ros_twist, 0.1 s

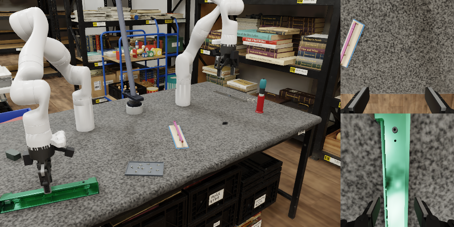R 547 -636 69, 2 0 -100, 96 -29 2, 56. L 479 256 298, 0 0 -100, 0 100 0, 85. Camera 1412 -773 628, -75 55 -37, 59 81 1

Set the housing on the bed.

right_twist: {linear: {x: 0.009, y: -0.003, z: -0.033}, angular: {x: 0.00, y: 0.00, z: 0.00}}
right_gripper: {position: 0.056}
left_twist: {linear: {x: 0.000, y: 0.000, z: 0.000}, angular: {x: 0.00, y: 0.00, z: 0.00}}
left_gripper: {position: 0.085}
